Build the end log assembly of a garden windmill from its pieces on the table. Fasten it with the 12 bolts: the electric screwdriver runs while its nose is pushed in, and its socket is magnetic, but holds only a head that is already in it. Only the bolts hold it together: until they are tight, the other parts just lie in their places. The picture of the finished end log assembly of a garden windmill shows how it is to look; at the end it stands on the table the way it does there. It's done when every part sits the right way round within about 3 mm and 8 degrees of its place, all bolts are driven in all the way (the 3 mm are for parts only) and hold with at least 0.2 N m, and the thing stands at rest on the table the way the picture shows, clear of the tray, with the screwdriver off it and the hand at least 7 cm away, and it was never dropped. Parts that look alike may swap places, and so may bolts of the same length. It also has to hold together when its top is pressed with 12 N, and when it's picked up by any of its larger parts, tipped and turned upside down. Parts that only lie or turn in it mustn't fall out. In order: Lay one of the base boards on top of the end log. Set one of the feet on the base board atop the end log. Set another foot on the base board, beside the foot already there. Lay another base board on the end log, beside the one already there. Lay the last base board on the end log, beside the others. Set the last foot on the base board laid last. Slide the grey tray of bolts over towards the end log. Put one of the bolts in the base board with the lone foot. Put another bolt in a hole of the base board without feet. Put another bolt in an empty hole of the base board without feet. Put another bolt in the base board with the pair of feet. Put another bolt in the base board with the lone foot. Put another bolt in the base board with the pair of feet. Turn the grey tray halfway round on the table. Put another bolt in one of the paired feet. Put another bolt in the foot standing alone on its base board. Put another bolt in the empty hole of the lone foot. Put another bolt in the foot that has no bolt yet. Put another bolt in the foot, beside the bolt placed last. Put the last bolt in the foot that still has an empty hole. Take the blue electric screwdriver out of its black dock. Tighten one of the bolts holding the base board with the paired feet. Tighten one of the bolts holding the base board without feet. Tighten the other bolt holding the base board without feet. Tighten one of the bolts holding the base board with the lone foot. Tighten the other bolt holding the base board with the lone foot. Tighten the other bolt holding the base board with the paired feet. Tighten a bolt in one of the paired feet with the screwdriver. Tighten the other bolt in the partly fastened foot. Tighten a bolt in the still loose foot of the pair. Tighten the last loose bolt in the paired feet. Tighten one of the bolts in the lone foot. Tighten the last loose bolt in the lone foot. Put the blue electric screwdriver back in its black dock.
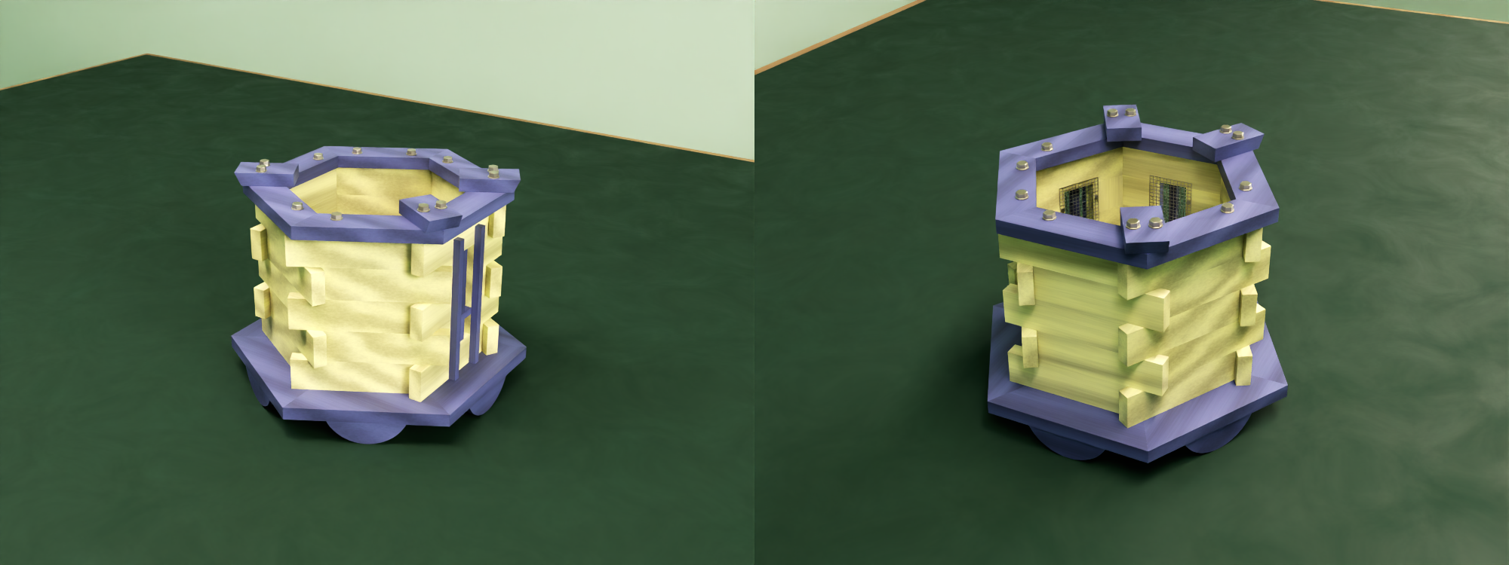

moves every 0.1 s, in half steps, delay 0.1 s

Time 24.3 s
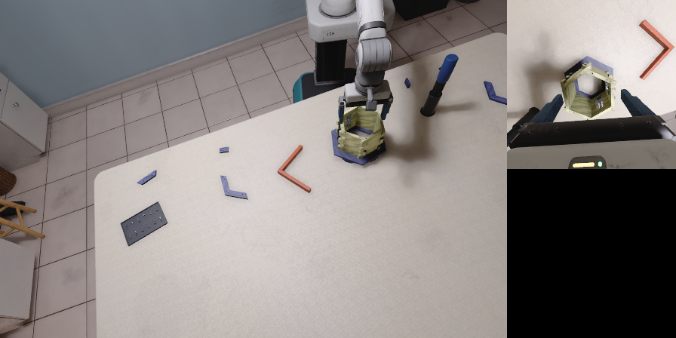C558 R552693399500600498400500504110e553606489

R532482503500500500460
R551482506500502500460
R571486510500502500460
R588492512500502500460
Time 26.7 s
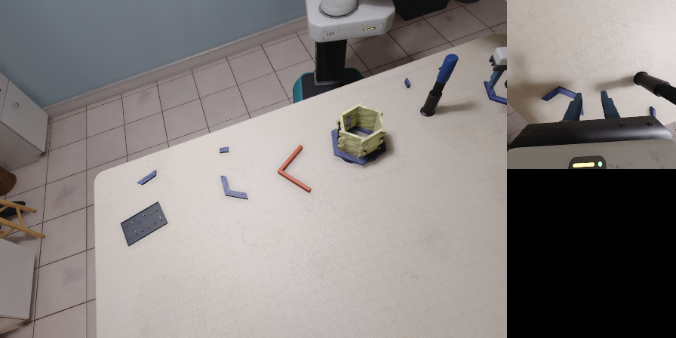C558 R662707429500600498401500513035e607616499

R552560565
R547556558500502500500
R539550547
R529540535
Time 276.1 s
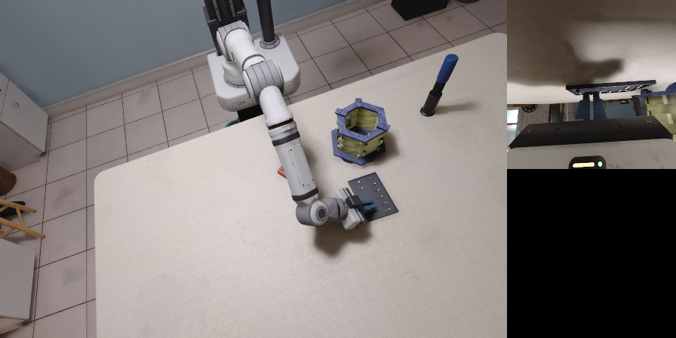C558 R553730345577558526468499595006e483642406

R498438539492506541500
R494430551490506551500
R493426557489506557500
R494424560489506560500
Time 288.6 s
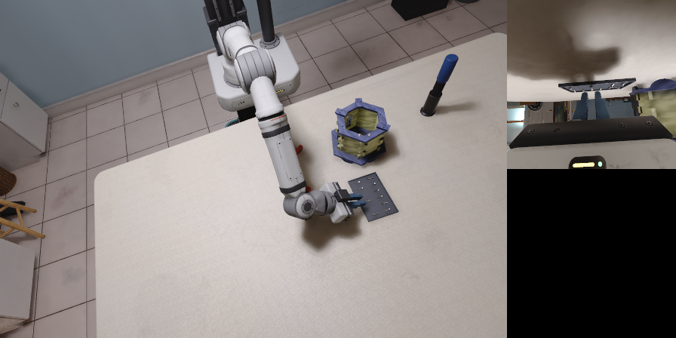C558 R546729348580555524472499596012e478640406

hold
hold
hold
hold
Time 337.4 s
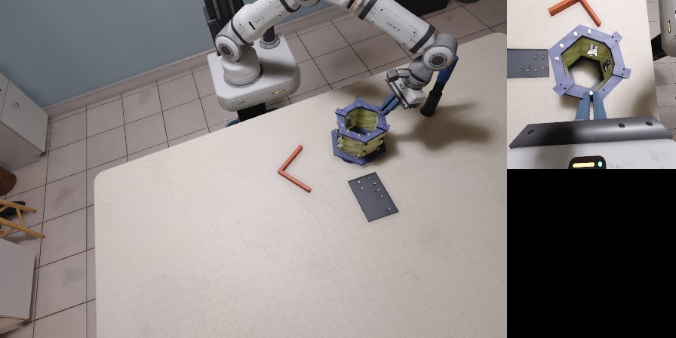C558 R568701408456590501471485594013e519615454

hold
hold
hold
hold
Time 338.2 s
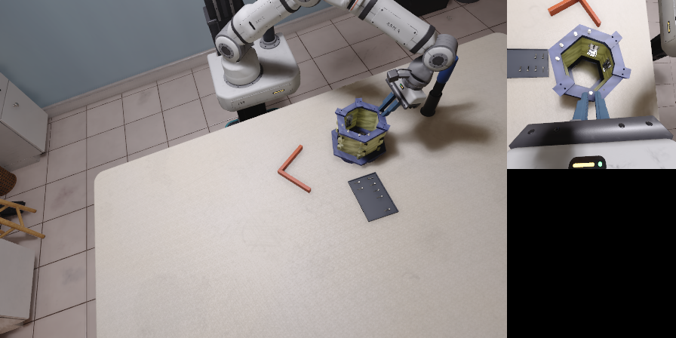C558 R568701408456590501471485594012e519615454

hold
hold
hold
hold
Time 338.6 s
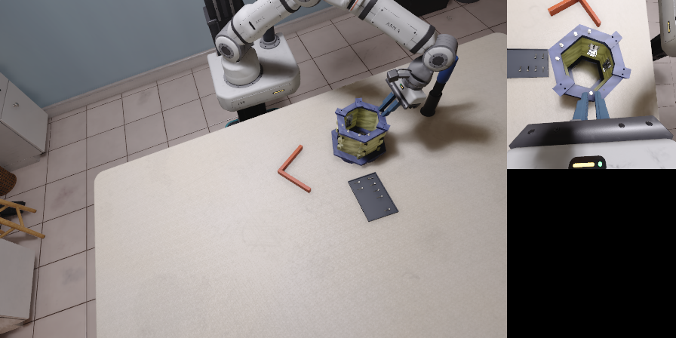C558 R568701408456590501471485594012e519615454

hold
hold
hold
hold
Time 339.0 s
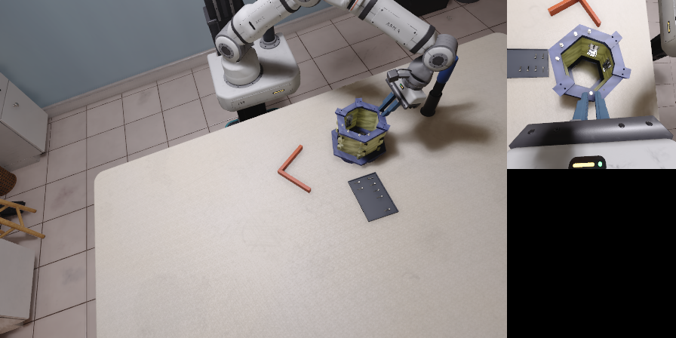C558 R568701408456590501471485594012e519615454

hold
hold
hold
R500496500
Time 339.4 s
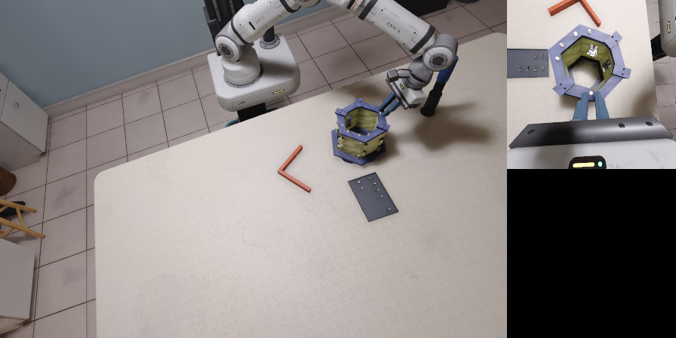C558 R568701408456590501471485594012e519615454

R498490499
R497482496499500497500
R492476489502500492504
R486468479503500486500
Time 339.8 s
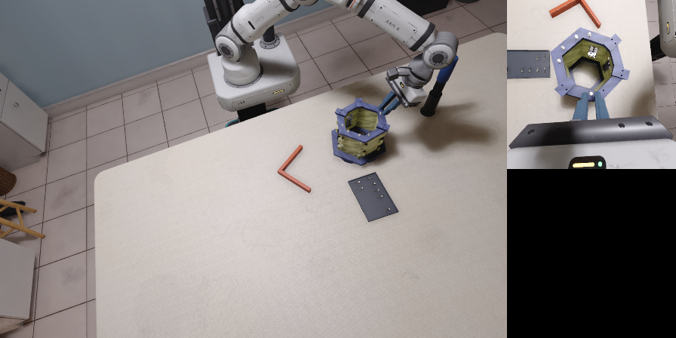C558 R567697407458591501471485594012e517613455

R476466463505502478500
R468468450509502469500
R458474438510502463497
R452480428511502456500
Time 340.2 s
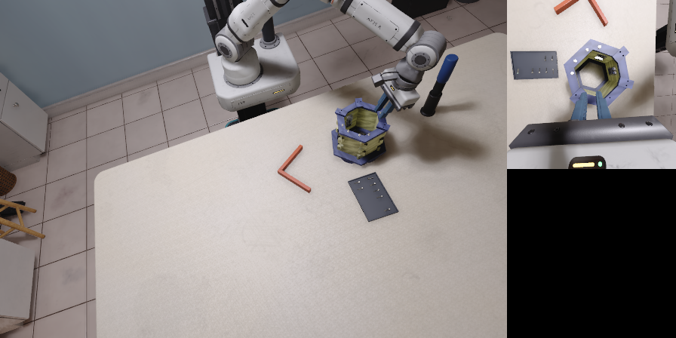C558 R560691397479597507469486594016e504605451

R450488422512502455500
R450498422512502455500
R454510427510502454500
R459522436510502454500
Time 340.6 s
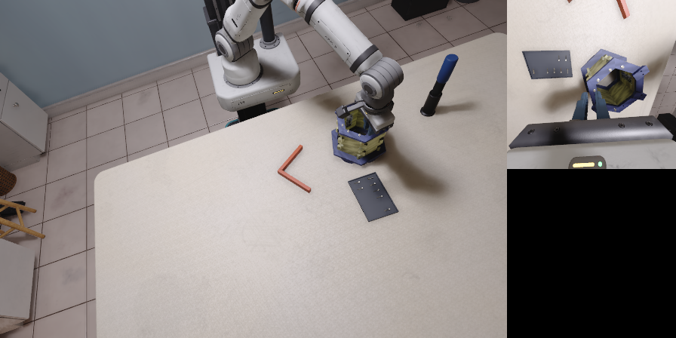C558 R550691381513598516465489593013e490601443

R465540446512502455500
R475560456512502455500
R483576464512502455500
R485584472509502455500
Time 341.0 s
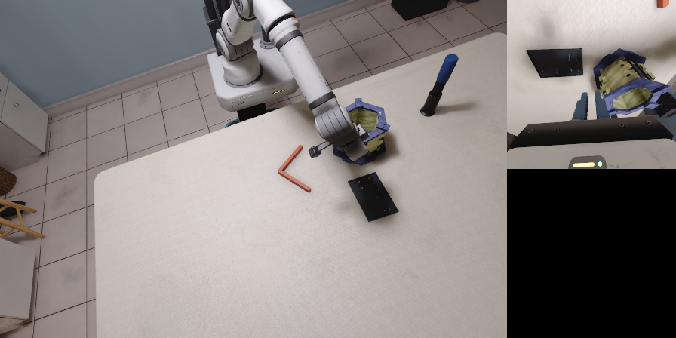C558 R544703371545586524464493593013e482607431

R489588474509502455500
R490586477511502456500
R490578479511502461500
R491564482508500466500
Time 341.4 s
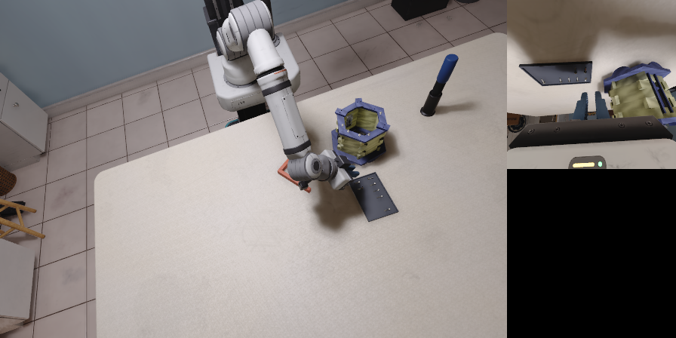C558 R541722366569566529463497593013e478621416

R493546487505500473500
R496532491505502482500
R498516495503502490500
R498506499
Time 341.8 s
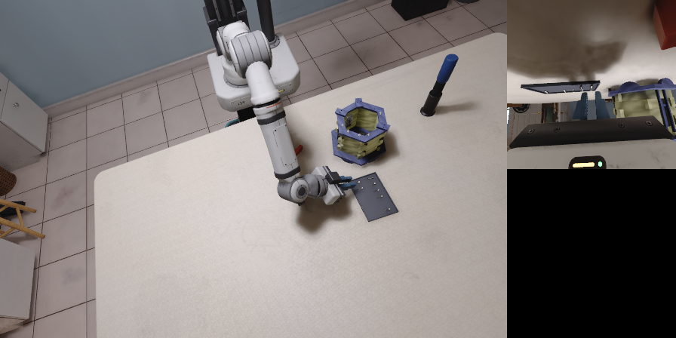C558 R541730363578554531463499593013e477631410

hold
hold
R500500500
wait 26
R504500502
R509502505504502502500
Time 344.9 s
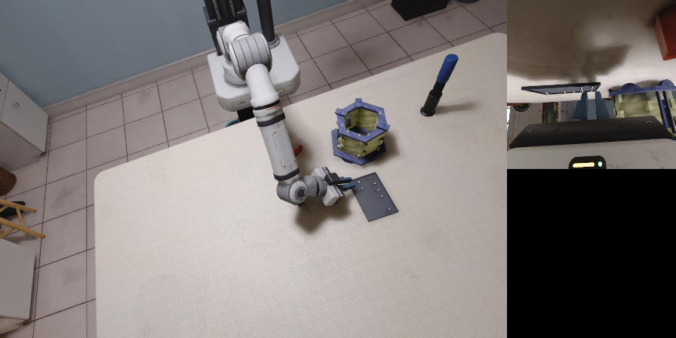C558 R540730363578554531464499593013e477631410

R516504508507504504500
R522508509512506504500
R522510509510504503500
R516512508506504501500
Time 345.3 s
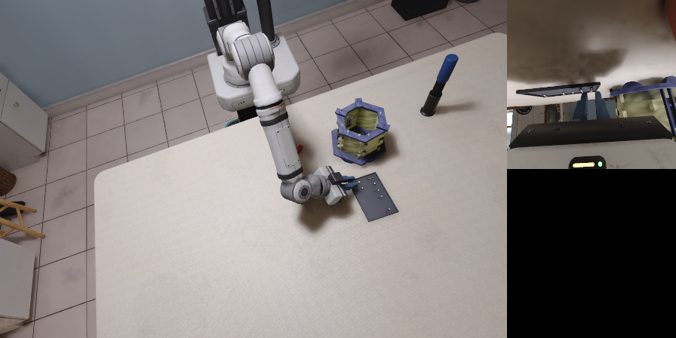C558 R544731365578554532467493594013e479632410

R509508505504502502497
R504506502502500501506
R503504499500500500500
R501502498
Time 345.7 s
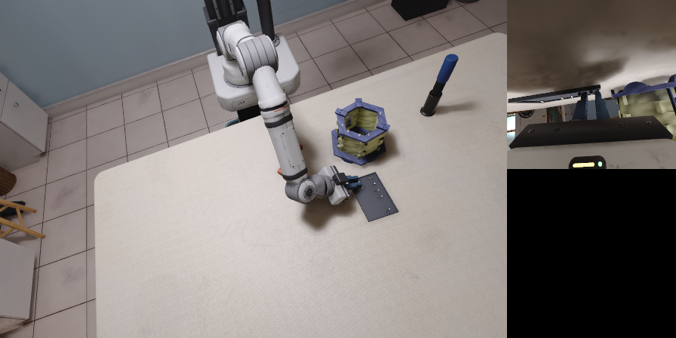C558 R546733366578554533467490594009e480634409

R502500496498500499500
R501502498494500499500
R500502500492500498500
R499502502490500497500
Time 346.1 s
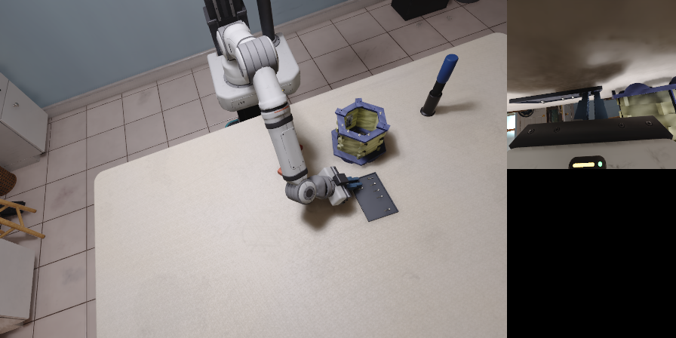C558 R546734365578554531468493594009e480633410

R500502500490500497500
R500502500493500496500
R500502500
hold
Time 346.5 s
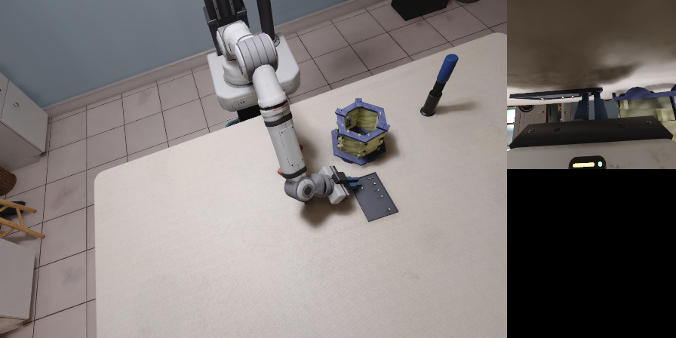C558 R546733365580554528467499595009e480632410

hold
hold
hold
R500502500499500502491
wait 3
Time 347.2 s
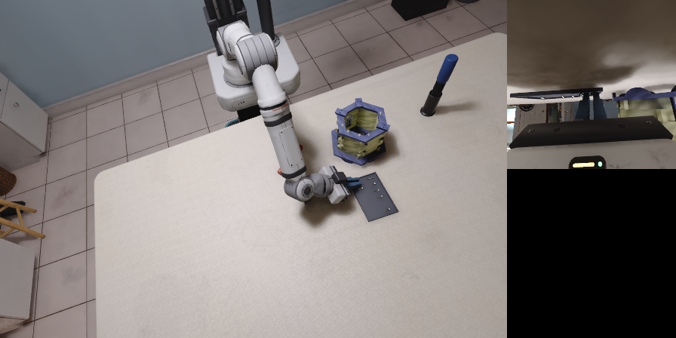C558 R546733365579554528467499595002e480632410

hold
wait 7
R500502500500500500514
R500502500500500500511
hold
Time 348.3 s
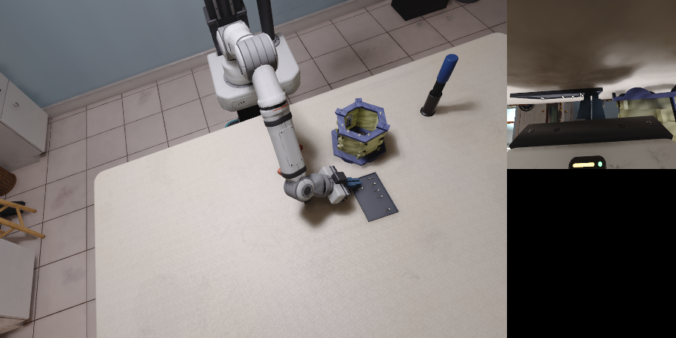C558 R546733365580554528468500595012e480632410

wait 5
R499500502
R497496501
R494490499502500501500
R480478494504500502500
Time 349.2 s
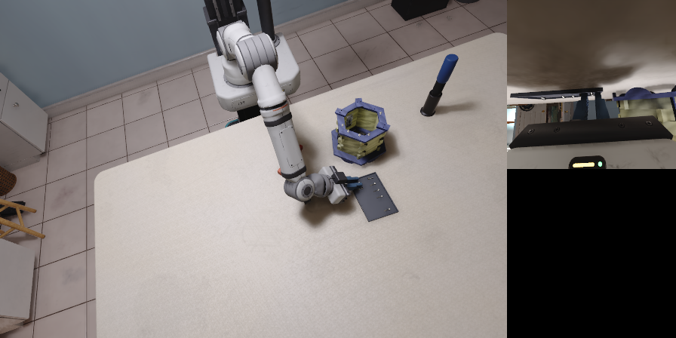C558 R546733365579554528468499595012e480632410

R469468491507500504500
R462468487510500503500
R460472486510500503500
R466478487508500502500
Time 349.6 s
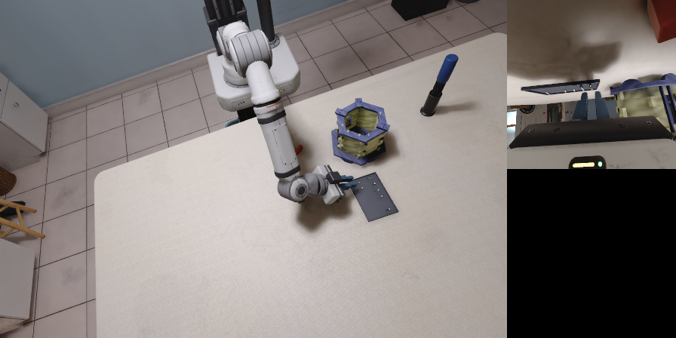C558 R539728363578554530468493594013e475629410

R478484491
R490494497502500501500
hold
hold
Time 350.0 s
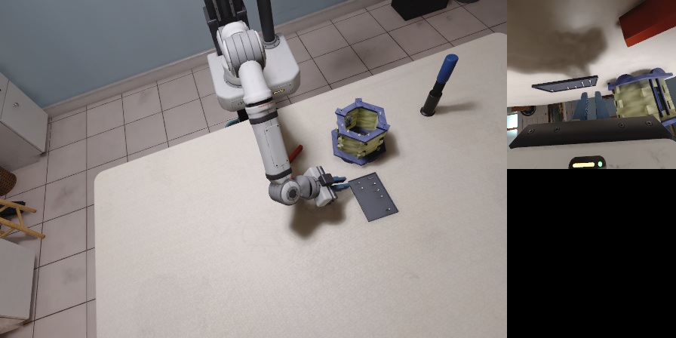C558 R535725361578554532468490594013e473628410

R500500500
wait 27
R500498500
R502496501
R504494502
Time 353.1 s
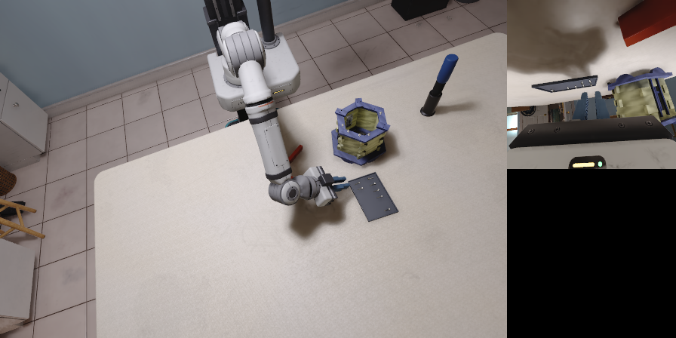C558 R535725361578554532468490594013e473628410

R512496506498502499500
R524500510496506500500
R537508515494510499500
R548514520492510498500
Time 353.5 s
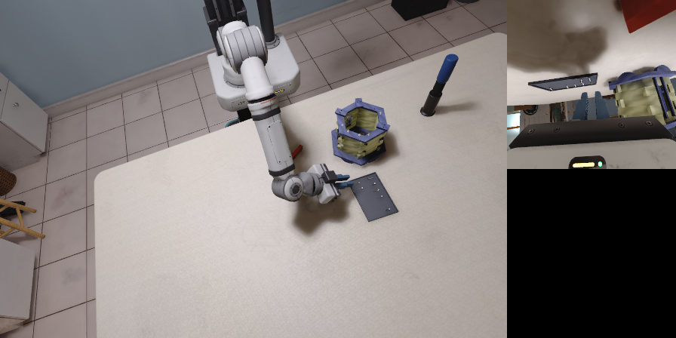C558 R540725363579554527472493596013e475626412

R550520521492510498500
R546522519492512498500
R533518515
R522510509496506498500
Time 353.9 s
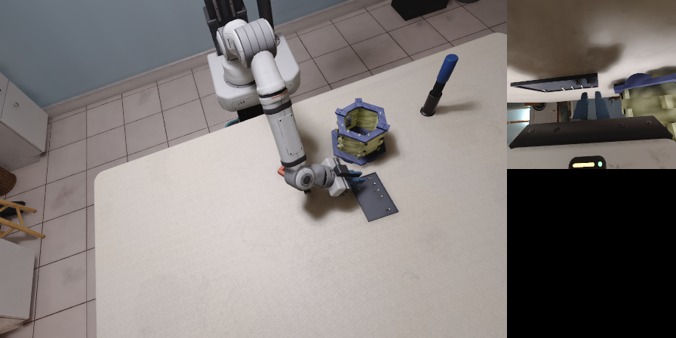C558 R549729367582555519478498598013e481625414

R510504503
hold
hold
hold
hold
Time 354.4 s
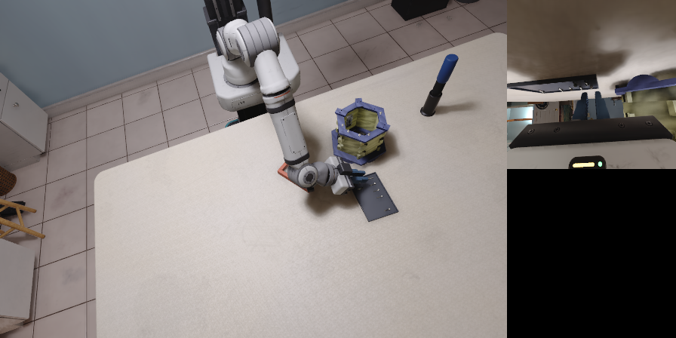C558 R551730368582554517480499598013e482625415

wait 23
R502500501
R508502502504496502500
R514506503506494501500
R521508504510490503500
R523510503512490504500
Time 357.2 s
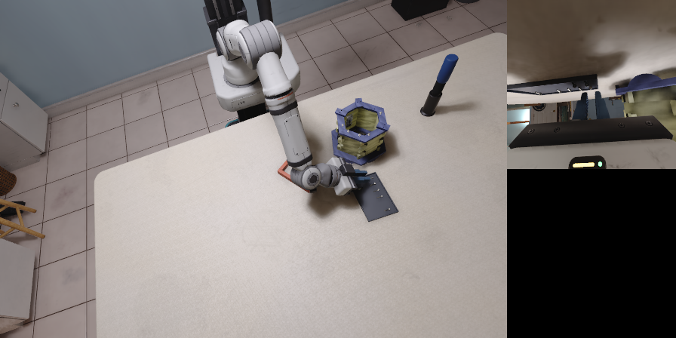C558 R553731368581554523476495597013e484628414

R519510503508492502500
R512510502504496500497
R506506501
R503506499
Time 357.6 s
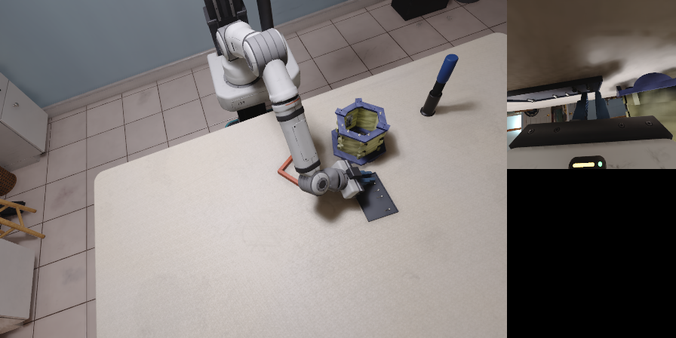C558 R557733369579554529472490596009e486632412

hold
R501500498
R502500496496500500500
R501502498492500498500
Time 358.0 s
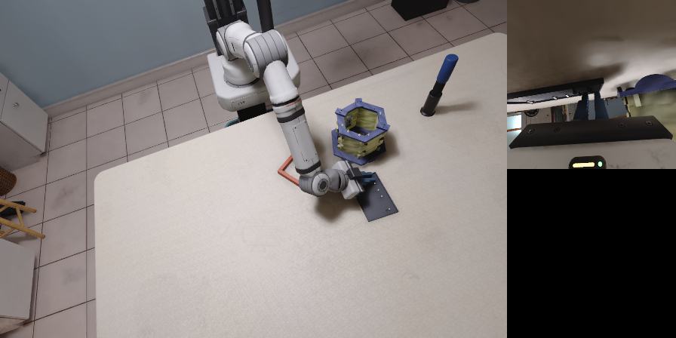C558 R557733368579554528472491596010e486633412

R500504500490500497500
R499502502490500497500
R499502502492500498500
hold
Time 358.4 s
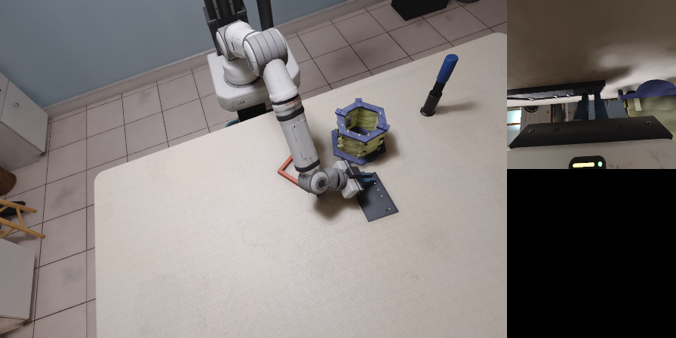C558 R557734368580554524472498596010e486632413

R500502500498500499500
hold
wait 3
R500502500499500502490
hold
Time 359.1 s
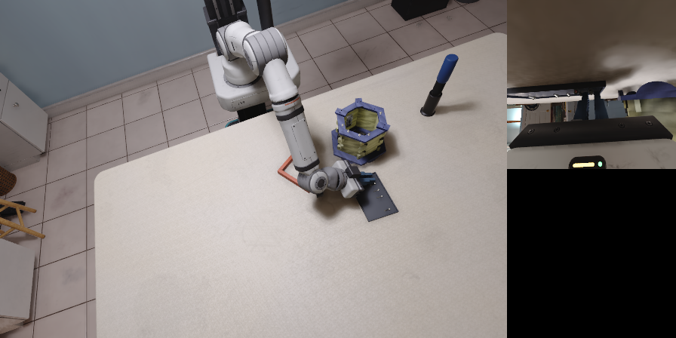C558 R557733368581554524472499596010e486631413

R499502502500500500500
hold
hold
hold
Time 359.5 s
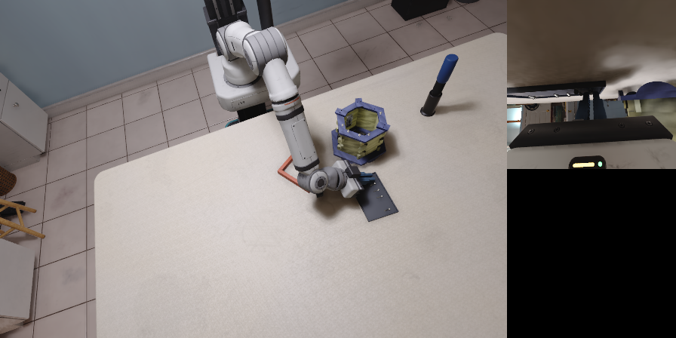C558 R557733368581554524472500596006e486631413

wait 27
R500498500
R500492500501500503500
R499476502499500506500
R498458504498502512500
R497440501495504522500
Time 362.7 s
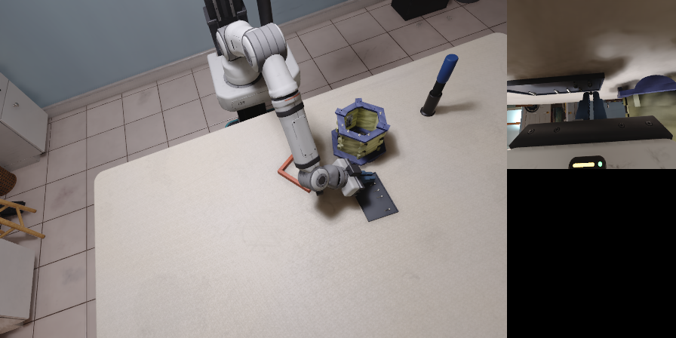C558 R556729368578558523473499596006e486627416

R497424501493506530500
R496410500492506537500
R494400499492506541500
R493400501492508546500
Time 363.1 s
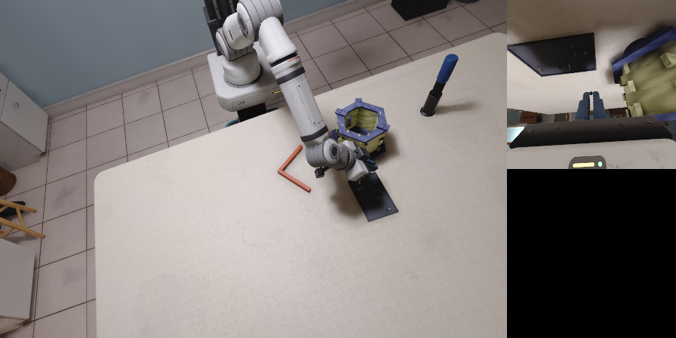C558 R555710369562577516478497597006e485611428

R495404509491508547500
R500418522490508546500
R504434536491508545500
R510456555492508546500
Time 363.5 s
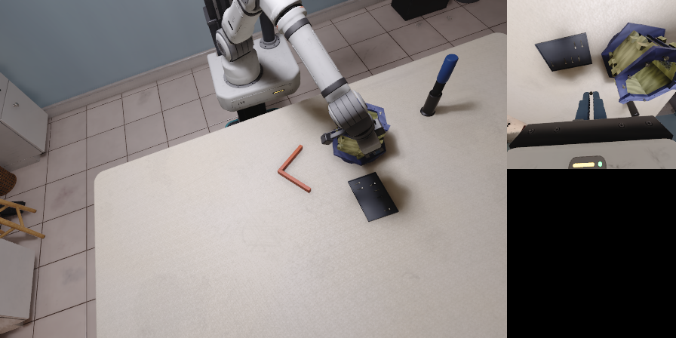C558 R555692373534594507485498599006e488601442

R514474573492508546500
R520490587492508546500
R520498596492508546500
R521504599492508546500
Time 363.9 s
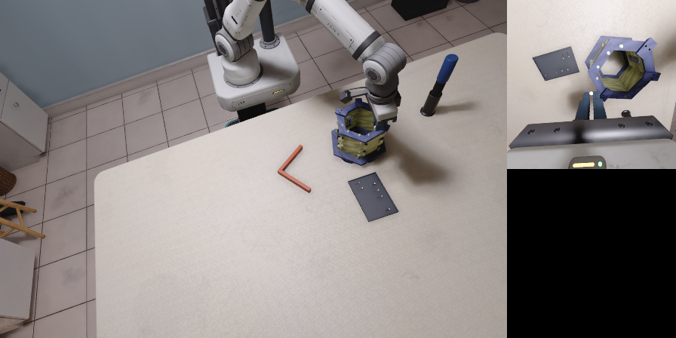C558 R558688391501600500492500600006e495598453

R522506597492508546500
R520512587491508543500
R517522572493508539500
R511532553495506531500
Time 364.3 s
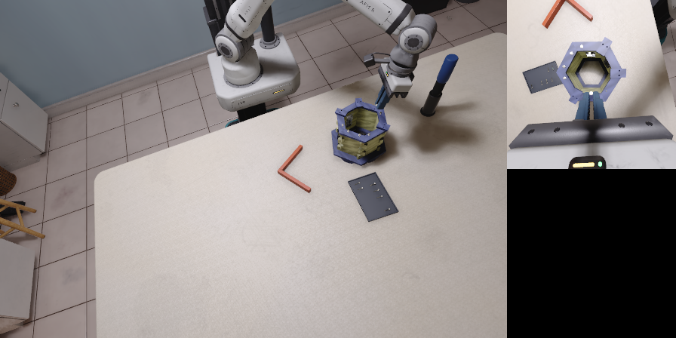C558 R563690409470595495497505600006e507602460

R506534532496504521500
R502528517498502512500
R501518507
R501510503501500503500
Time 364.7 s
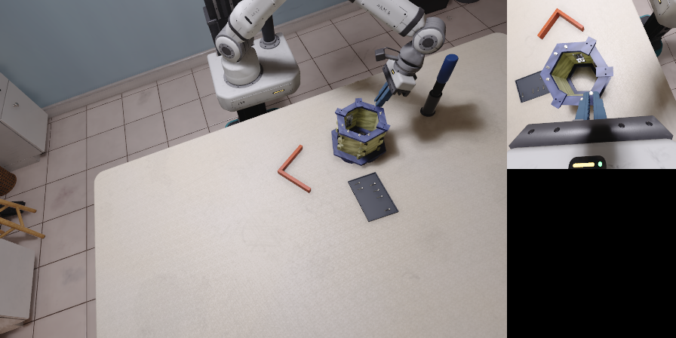C558 R564696414459591493498506600006e513606461

hold
hold
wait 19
R500502500
R500506500
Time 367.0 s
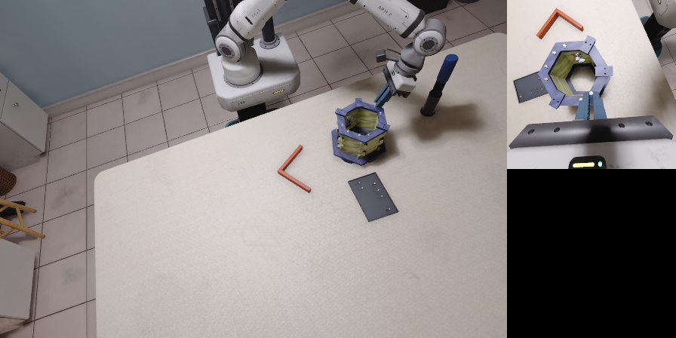C558 R564696414459591494498506600006e514607461

R502510501
R502510501
R500508500
hold
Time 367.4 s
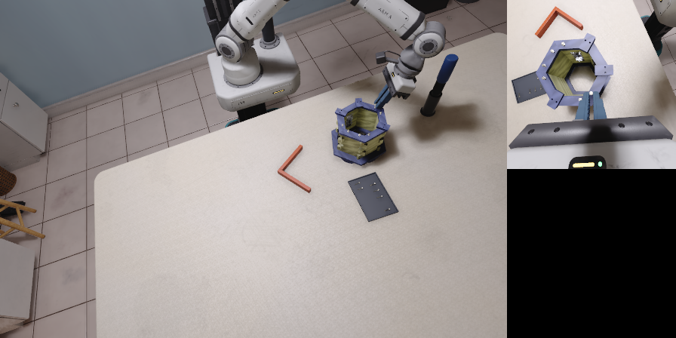C558 R564698414459591494498506600006e514608460

R500502500
R499502502
hold
R497498501
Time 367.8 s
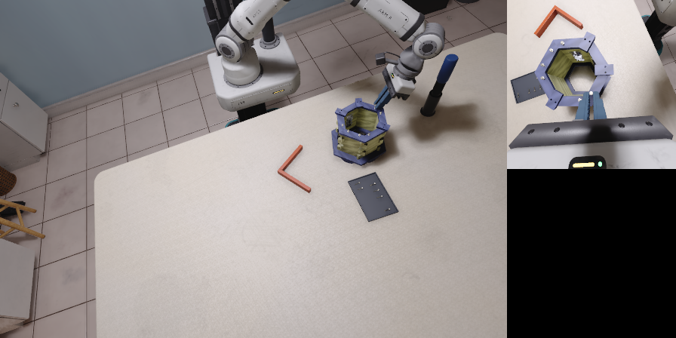C558 R564699414459591494498506600006e514608460

R497500501
hold
R500502500
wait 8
R503498499
hold
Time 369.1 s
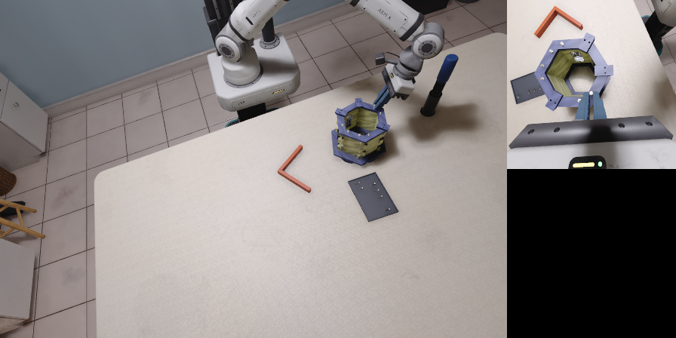C558 R564699414459591494498506600006e514608460

R503498499
R500500500
R500502500
hold
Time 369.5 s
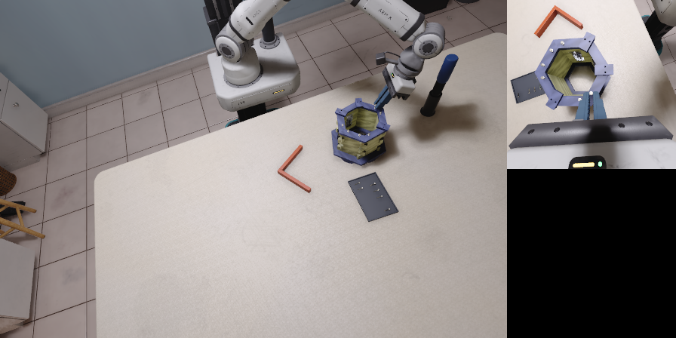C558 R564699414459591494498506600006e514608460

hold
R498500499
hold
R498502499
hold
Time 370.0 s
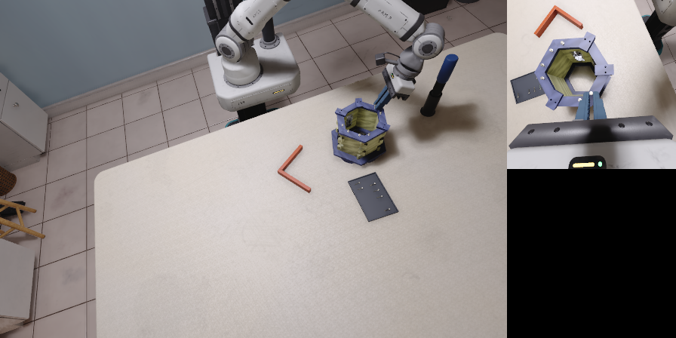C558 R564699414459591494498506600006e514608460

hold
hold
hold
hold
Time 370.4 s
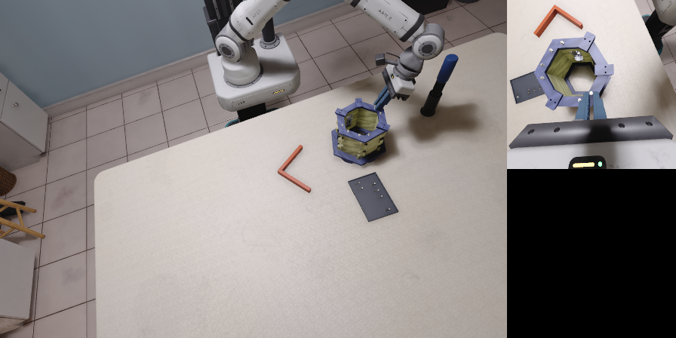C558 R564699414459591494498506600006e514608460

hold
hold
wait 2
R500502500
R500504500
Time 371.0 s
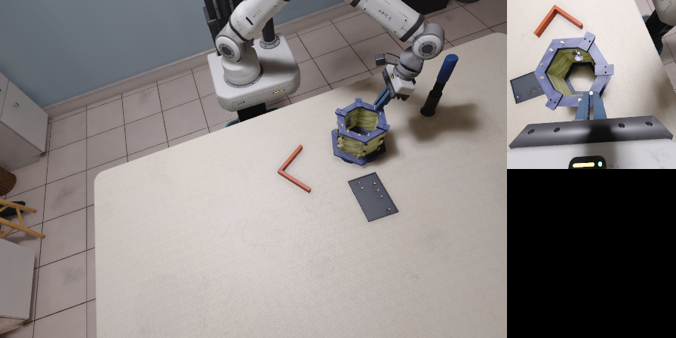C558 R564700414459591494498506600006e515608460

R500504500
R500504500500500500514
R500502500500500500506
hold
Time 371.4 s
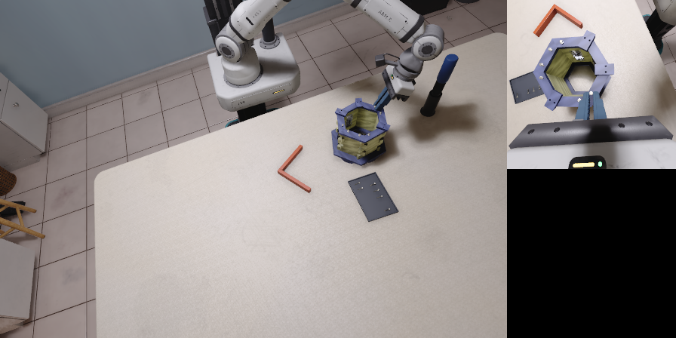C558 R564700414459591494498506600013e515608460

hold
hold
hold
hold
